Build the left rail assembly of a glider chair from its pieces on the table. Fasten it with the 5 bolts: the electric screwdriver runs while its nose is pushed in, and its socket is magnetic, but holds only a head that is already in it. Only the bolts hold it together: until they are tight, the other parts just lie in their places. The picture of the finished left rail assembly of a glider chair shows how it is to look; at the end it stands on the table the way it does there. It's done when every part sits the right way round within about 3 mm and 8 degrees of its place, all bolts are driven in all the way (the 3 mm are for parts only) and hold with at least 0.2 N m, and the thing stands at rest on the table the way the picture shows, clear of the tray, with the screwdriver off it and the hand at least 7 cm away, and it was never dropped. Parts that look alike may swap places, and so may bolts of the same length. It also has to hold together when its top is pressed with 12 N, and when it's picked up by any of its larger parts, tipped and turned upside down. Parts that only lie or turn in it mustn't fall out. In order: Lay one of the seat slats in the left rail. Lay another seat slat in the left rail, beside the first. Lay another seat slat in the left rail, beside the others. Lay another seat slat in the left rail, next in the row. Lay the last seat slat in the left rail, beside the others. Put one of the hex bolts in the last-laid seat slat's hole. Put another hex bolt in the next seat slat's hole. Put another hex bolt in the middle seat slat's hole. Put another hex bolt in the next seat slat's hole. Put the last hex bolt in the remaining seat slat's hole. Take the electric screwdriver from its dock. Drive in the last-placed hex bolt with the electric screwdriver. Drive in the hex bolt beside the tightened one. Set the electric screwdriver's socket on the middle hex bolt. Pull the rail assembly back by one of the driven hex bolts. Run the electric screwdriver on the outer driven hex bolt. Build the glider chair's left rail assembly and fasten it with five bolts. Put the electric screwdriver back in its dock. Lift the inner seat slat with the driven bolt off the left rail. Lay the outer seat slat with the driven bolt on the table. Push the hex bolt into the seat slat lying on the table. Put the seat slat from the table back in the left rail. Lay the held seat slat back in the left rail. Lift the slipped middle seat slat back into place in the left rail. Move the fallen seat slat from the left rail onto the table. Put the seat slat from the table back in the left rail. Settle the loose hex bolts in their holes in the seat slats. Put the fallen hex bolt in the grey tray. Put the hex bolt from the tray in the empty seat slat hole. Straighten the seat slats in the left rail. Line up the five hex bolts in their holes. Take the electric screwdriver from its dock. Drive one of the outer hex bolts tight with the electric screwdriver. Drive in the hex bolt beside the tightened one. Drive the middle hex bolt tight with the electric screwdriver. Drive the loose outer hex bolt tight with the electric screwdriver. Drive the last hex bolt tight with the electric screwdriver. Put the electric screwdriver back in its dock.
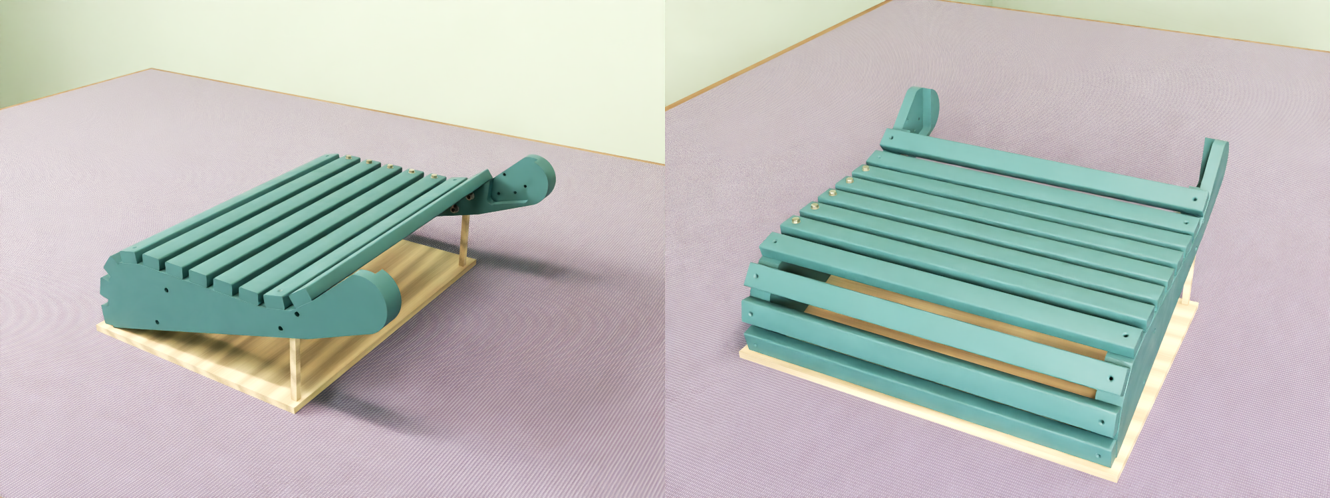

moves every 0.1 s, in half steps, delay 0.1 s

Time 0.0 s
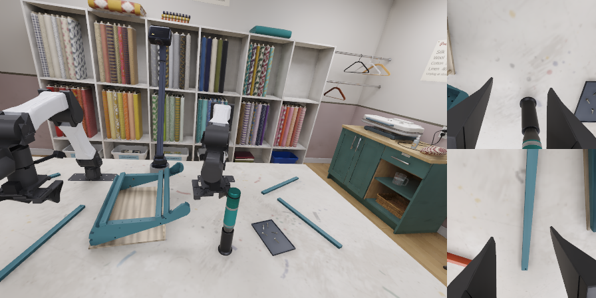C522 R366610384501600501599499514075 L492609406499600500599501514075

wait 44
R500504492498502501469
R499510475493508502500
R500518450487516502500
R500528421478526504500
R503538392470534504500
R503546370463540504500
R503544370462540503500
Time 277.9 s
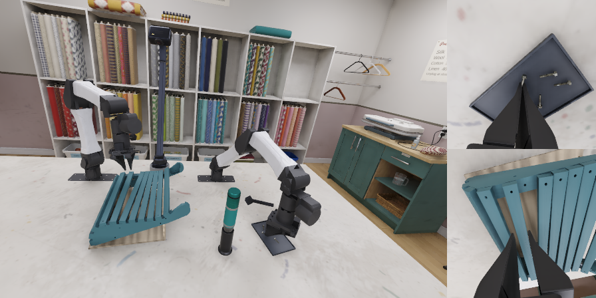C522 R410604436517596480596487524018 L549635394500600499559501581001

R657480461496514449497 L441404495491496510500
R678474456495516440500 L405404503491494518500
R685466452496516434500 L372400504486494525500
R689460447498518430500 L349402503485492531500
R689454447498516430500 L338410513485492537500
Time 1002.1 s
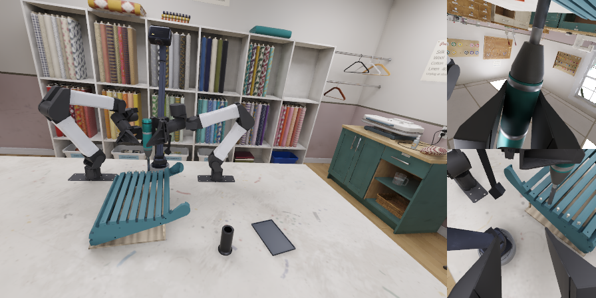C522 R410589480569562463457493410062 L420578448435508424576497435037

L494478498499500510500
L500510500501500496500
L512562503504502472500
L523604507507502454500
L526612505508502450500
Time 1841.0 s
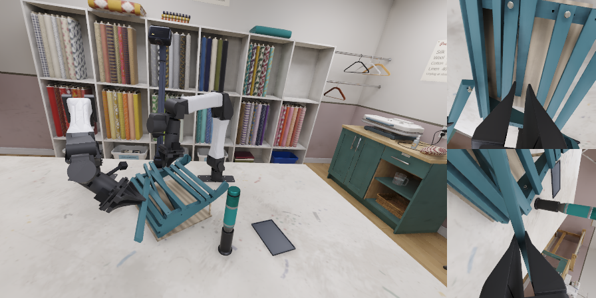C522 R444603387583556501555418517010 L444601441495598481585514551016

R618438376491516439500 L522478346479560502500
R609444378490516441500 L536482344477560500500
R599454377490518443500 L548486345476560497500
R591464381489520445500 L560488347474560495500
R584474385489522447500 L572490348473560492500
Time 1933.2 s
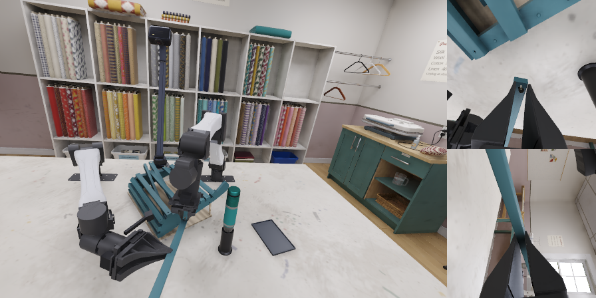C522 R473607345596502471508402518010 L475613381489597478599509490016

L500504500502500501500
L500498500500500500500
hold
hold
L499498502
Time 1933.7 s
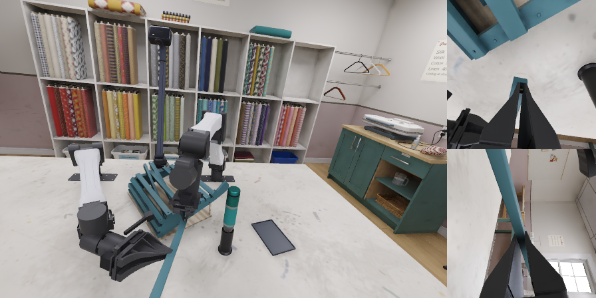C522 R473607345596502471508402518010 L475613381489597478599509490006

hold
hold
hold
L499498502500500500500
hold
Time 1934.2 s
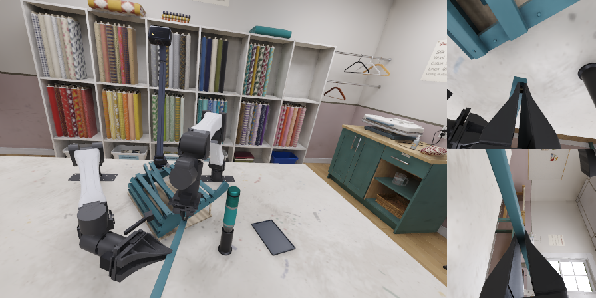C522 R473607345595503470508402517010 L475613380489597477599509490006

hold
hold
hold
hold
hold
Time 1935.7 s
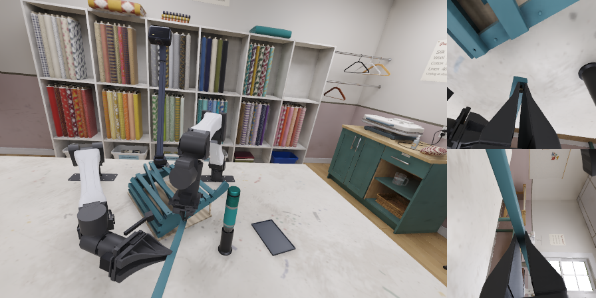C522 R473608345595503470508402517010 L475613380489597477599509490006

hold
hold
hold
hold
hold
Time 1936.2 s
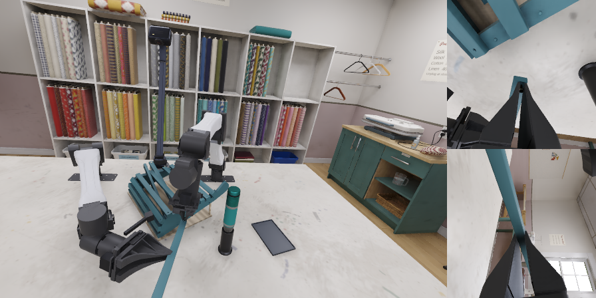C522 R473608345595503470509402517010 L475613380489597477599509490006

hold
hold
hold
hold
hold
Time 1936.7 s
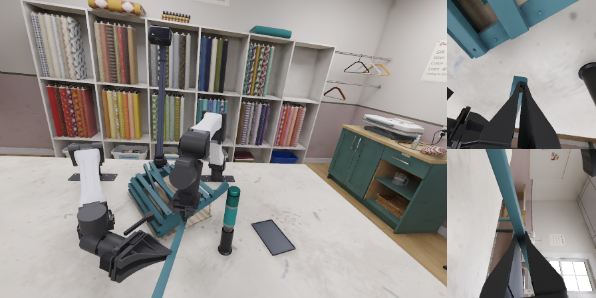C522 R473608345595503470509402517010 L475613380489597477599509490006

hold
hold
hold
hold
hold
hold
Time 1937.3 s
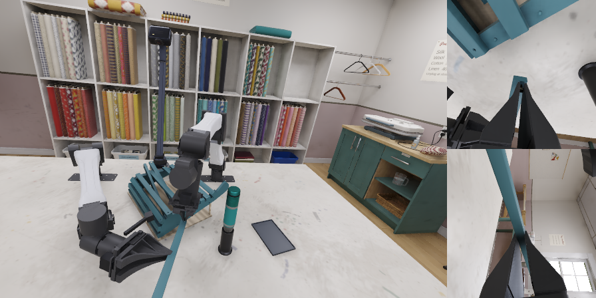C522 R473608345595503470509402517010 L475613380489597477599509490006

hold
hold
hold
hold
hold
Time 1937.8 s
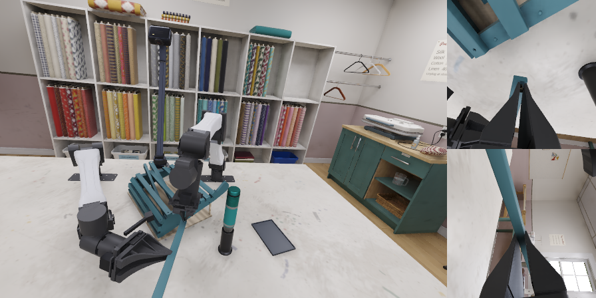C522 R473608345595503470509402517010 L475613380489597477599509490006

hold
hold
hold
hold
hold
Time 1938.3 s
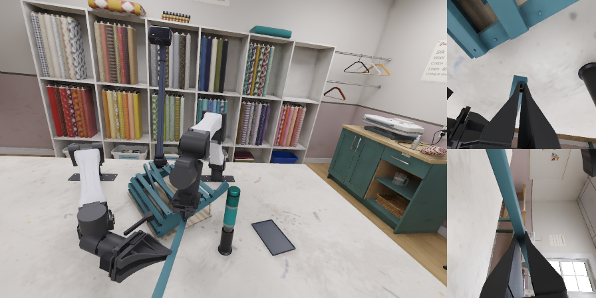C522 R473608345595503470509402517010 L475613380489597477599509490006

hold
hold
hold
hold
L501498504
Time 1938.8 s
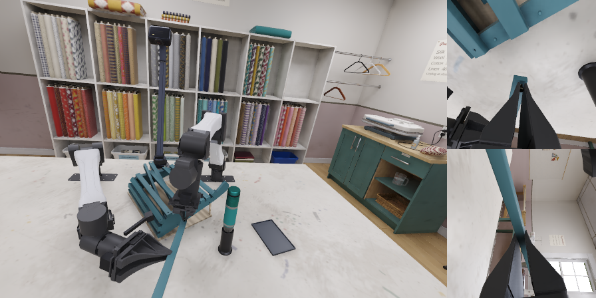C522 R473608345595503470509402517010 L475613380489597477599509490006

hold
hold
hold
hold
hold
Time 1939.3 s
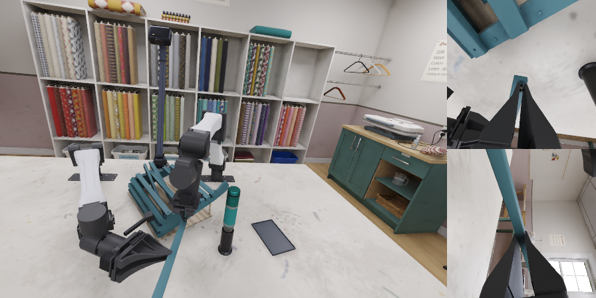C522 R473608345595503470509402517010 L475613380489597477599509490006

hold
hold
hold
hold
hold
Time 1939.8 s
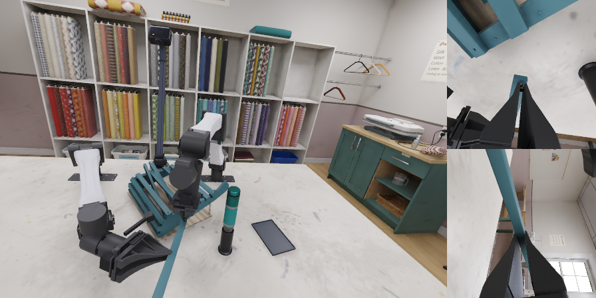C522 R473608345595503470509402517010 L475613380489597477599509490006

hold
hold
hold
hold
L502494507
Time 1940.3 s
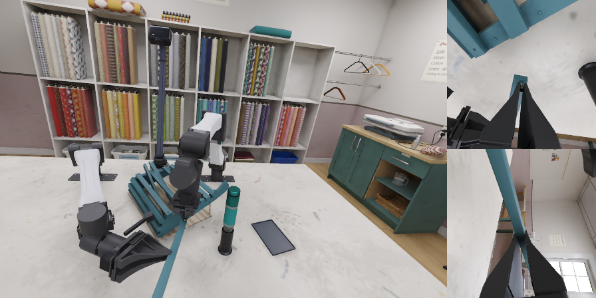C522 R473608345595503470509402517010 L475613380489597477599509490006

L502490507
L502486507
L502482507
L502480509
L503476509
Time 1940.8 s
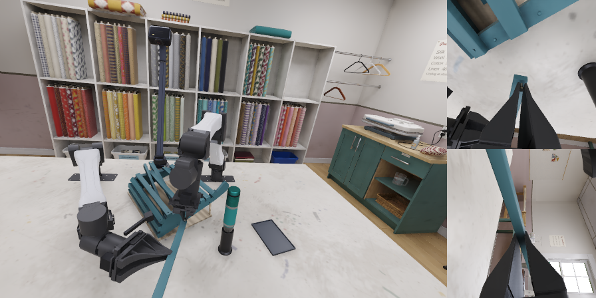C522 R473608346596503471509402517010 L475613380489597477599509490006

L504472507
L504470507
L503470509
L502470509
L502470507
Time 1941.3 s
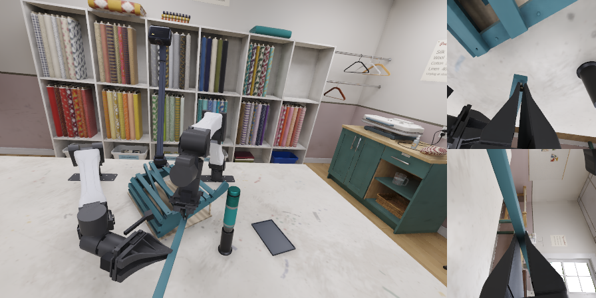C522 R473607346596503471508401515010 L476611381489597477599509491006

L502470507
L502468507
L502470507
L502472507
L502474507
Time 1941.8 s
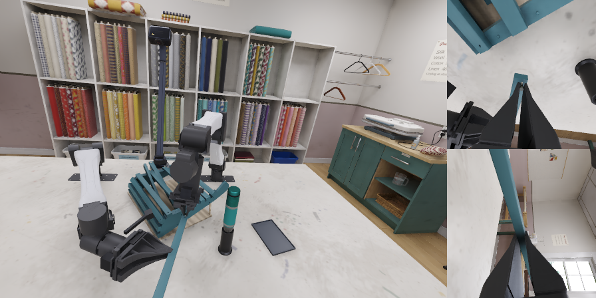C522 R473607346596502471506401513010 L476609381489597477599509490006

L502476507
L502480507
hold
hold
hold
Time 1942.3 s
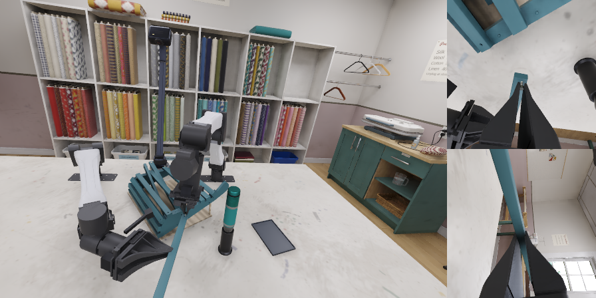C522 R473606346596502471506401512010 L476607381490597477599508490006

hold
hold
hold
hold
hold
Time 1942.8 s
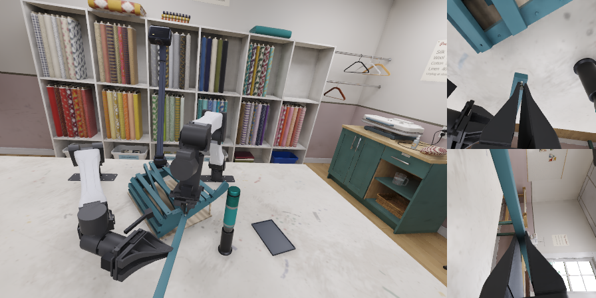C522 R473606346596502472506401512010 L476607381490597477599508490006

hold
hold
hold
hold
hold
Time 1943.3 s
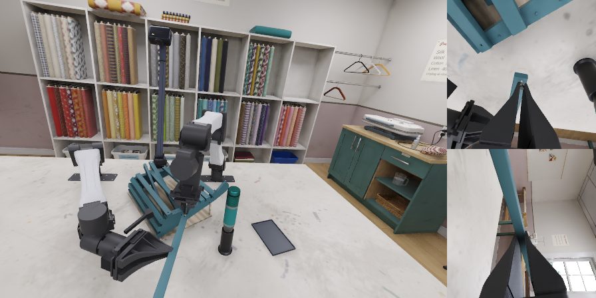C522 R473606346596502472506401512010 L476607381490597477599508490006

hold
hold
hold
hold
hold
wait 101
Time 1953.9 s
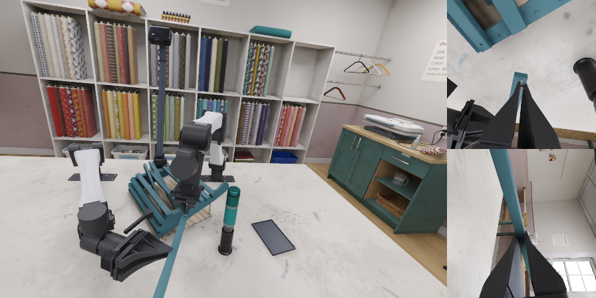C522 R473606346596502472506401512010 L476607381490597477599508490006

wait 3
L500484506
L500482506
L500478506
L500476506
L502472507
L502472507
L502470507
L502470507
L502468507
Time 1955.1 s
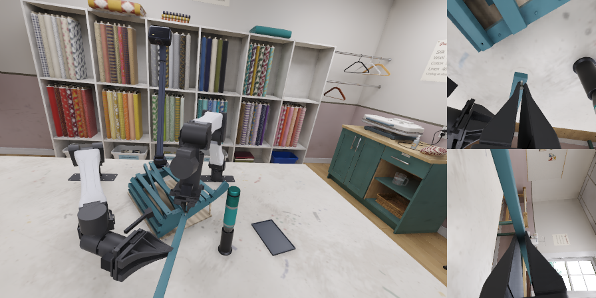C522 R473606346596502472505401511010 L476606381490597478599508490007

L502470507
L502470507
hold
hold
hold
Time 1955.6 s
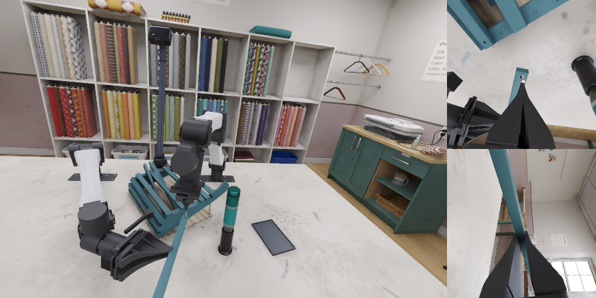C522 R473606346596502471506401515010 L476603382490597477599508490000

R500500500500500500500 L500500500500500500500
hold
hold
hold
hold
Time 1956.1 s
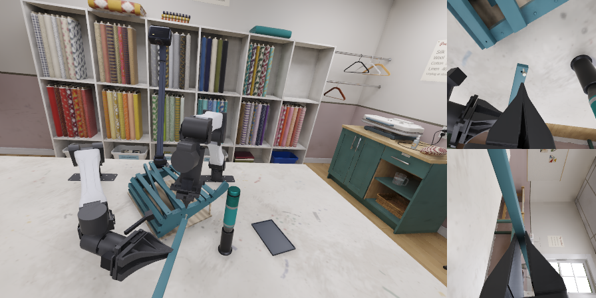C522 R473607346596502471507402518010 L476602382490597477599508490000

hold
hold
hold
hold
hold
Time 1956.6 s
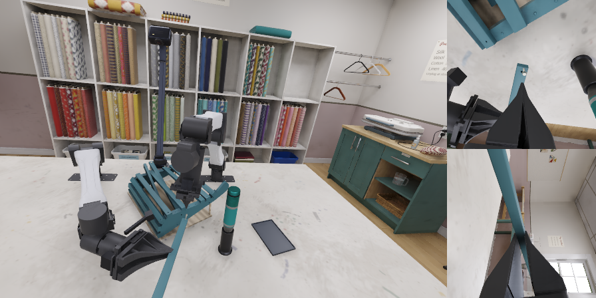C522 R473607346596502471507402518010 L476602382490597477599508490000

hold
hold
hold
hold
hold
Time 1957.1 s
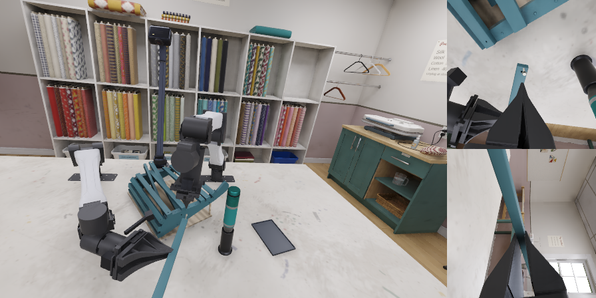C522 R473607346596502471507402518010 L476602382490597477599508490000

hold
hold
hold
hold
hold
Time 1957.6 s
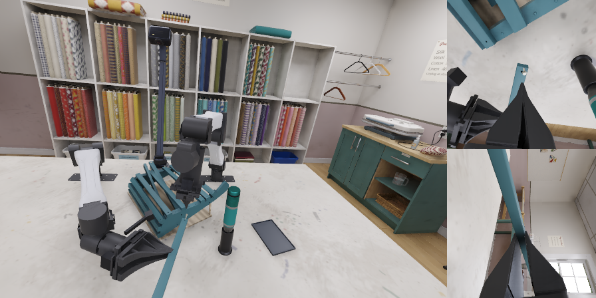C522 R473607346596502471507402518010 L476602382490597477599508490000

hold
hold
hold
hold
hold
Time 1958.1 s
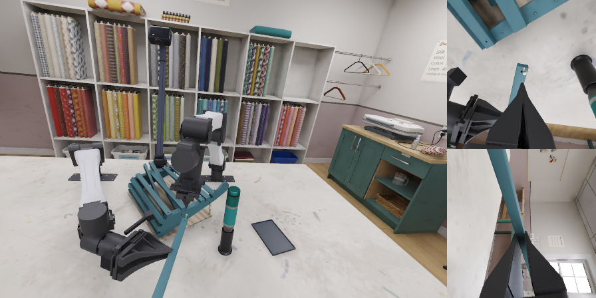C522 R473607346596502471507402518010 L476602382490597477599508490000

hold
hold
hold
hold
hold
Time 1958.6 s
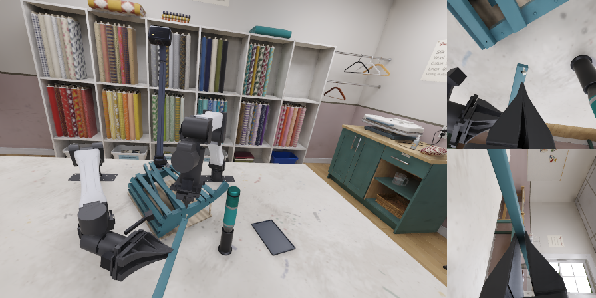C522 R473607346596502471507402518010 L476602382490597477599508490000

hold
hold
hold
hold
hold
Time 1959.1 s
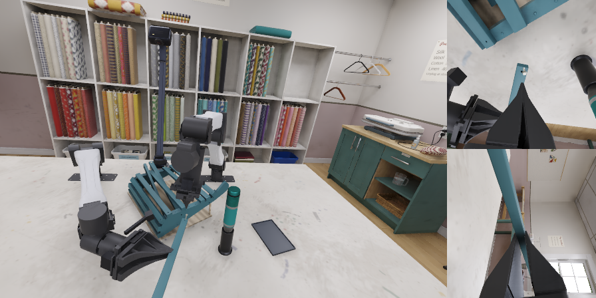C522 R473607346596502471507402518010 L476602382490597477599508490000

hold
hold
hold
hold
hold
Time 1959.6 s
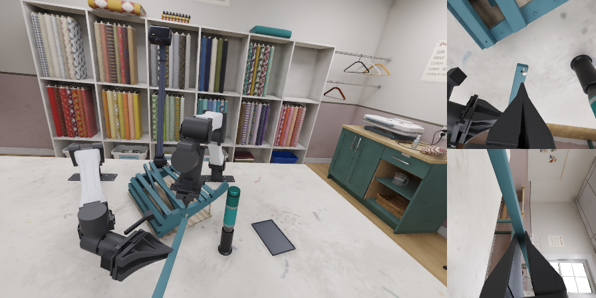C522 R473607346596502471507402518010 L476602382490597477599508490000

hold
hold
hold
hold
hold
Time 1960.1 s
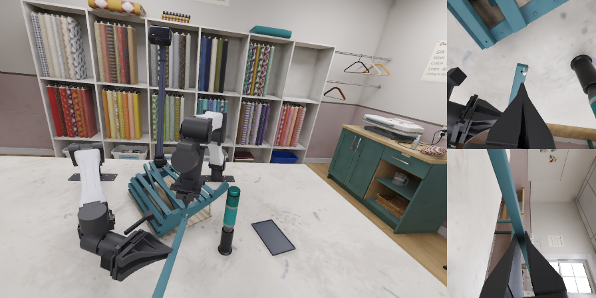C522 R473607346596502471507402518010 L476602382490597477599508490000

hold
hold
hold
hold
hold
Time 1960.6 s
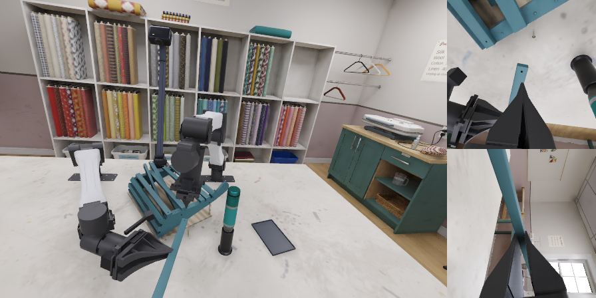C522 R473607346596502471507402518010 L476602382490597477599508490000

hold
hold
hold
hold
hold
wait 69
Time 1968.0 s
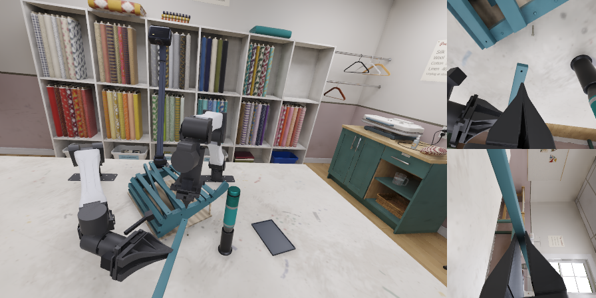C522 R473607346596502471507402517010 L476602382490597477599508490000

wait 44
L501498496
L501490496502500499500
L501484498
L501482498504498499500
hold
L503504509
hold
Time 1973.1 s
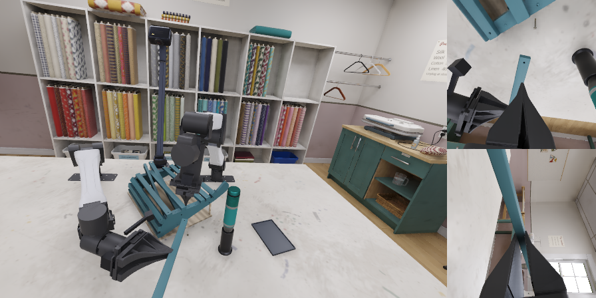C522 R473607346596502471507402517010 L476599380489596475599509490000

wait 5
R502486501501500498500
R506456508495496496500
R511424514490494493500
R510416515
R511416514488494492500
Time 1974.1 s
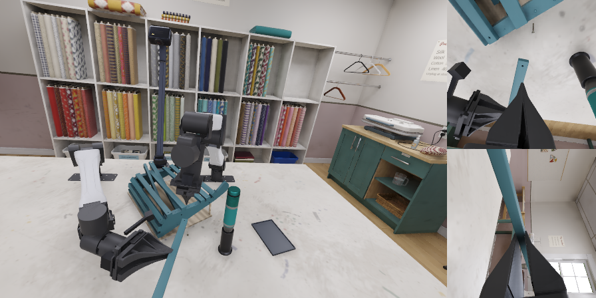C522 R473607346596502472507402517010 L476599382490597478599508490000

R509416513
hold
hold
hold
hold
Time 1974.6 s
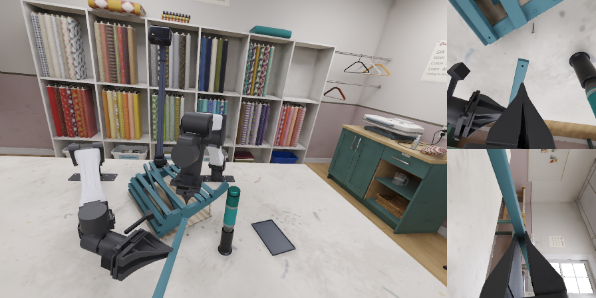C522 R474606347596502472507402517010 L476599382490597478599508490000

hold
hold
hold
hold
hold
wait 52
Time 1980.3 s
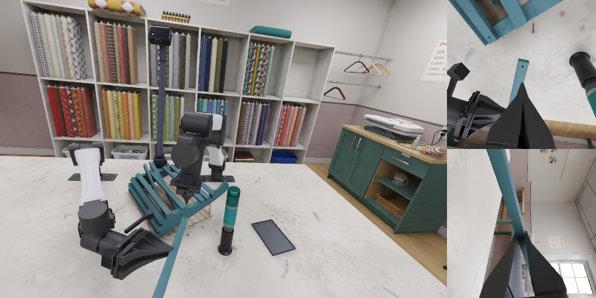C522 R474605347596502472507402518010 L476599382490597477599508490000

hold
L501510498502498499540
L502502494496498499540
L503492488490498499540
L501494475479496500500
L500498458470496502500
L498494443460496503500
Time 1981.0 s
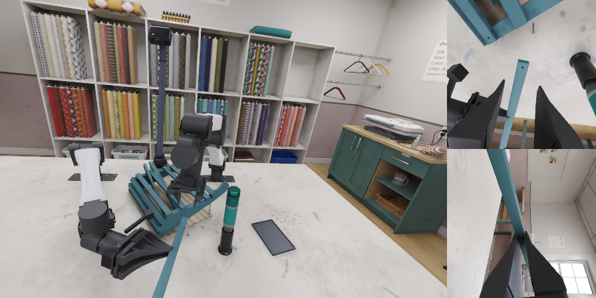C522 R474605347596502472507402518010 L476600382490597478599508491044

L496490430451494504500
L493490425449494504500
L493490431455496503500
L494486442463496504500
hold
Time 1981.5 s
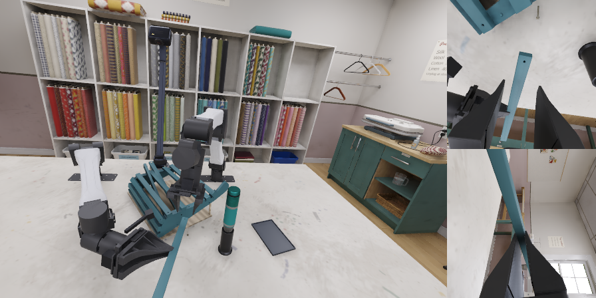C522 R474605347596502472507402518010 L476603376490593464599507490044

hold
hold
hold
hold
hold
